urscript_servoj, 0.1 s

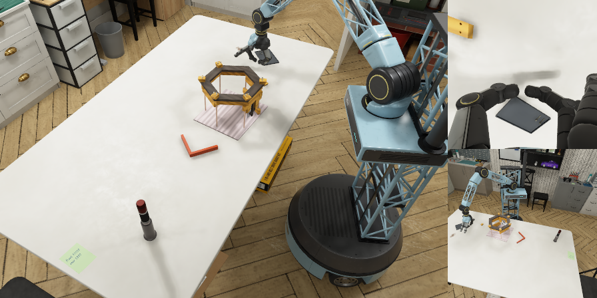R joints 59 55 12 85 -15 39 -11, 544 -607 46, 3 -3 -100, 86 -50 4, 9, tips 0 -18 157, 30 122 159, 0 14 159, -30 120 162. Torso joints 505. Base. Camera 569 1095 1154, 6 -68 -73, -100 -10 0
servoj([1.0375, 0.9569, 0.2130, 1.4833, -0.2630, 0.6874, -0.1885])
rq_move(240)
set_thumb([0.000, -0.018, 0.157])
set_index([0.030, 0.122, 0.159])
set_middle([0.000, 0.014, 0.159])
set_ring([-0.030, 0.120, 0.162])
set_torso([0.505])
set_base([0.000, 0.000, 0.0000])

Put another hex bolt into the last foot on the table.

servoj([1.0940, 0.9906, 0.2890, 1.4264, -0.3322, 0.7344, -0.4413])
set_index([0.030, 0.124, 0.157])
set_middle([0.000, 0.015, 0.160])
set_ring([-0.030, 0.124, 0.158])
set_base([0.000, 0.000, -0.0002])
